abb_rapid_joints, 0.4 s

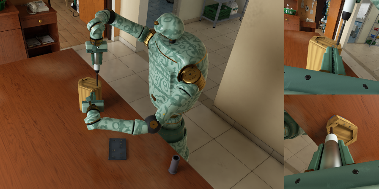R joints 126 26 -93 90 -109 122 -57, 490 -108 371, 0 0 -100, 98 -17 0, 31. L joints 63 18 -46 61 -74 93 -113, 551 4 239, -26 -97 0, -97 26 1, 3. Torso joints 281. Base. Camera 835 1080 1133, -38 -69 -62, -90 42 9
T_ROB_R: MoveAbsJ [126.0,26.0,-93.3,89.8,-108.6,121.8,-57.3], vmax, fine, tool0;
T_ROB_R: g_MoveTo 30.6;
T_ROB_L: MoveAbsJ [63.1,17.7,-46.3,60.5,-73.8,93.3,-112.5], vmax, fine, tool0;
T_ROB_L: g_MoveTo 2.5;
Set_torso [280.5];
Set_base [0.0,0.0,0.0];

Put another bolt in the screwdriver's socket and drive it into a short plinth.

T_ROB_R: MoveAbsJ [125.6,26.2,-93.1,89.9,-108.5,121.5,-57.2], vmax, fine, tool0;
T_ROB_R: g_MoveTo 0.0;
T_ROB_L: MoveAbsJ [63.1,17.8,-46.4,60.3,-73.8,93.4,-112.8], vmax, fine, tool0;
T_ROB_L: g_MoveTo 5.2;
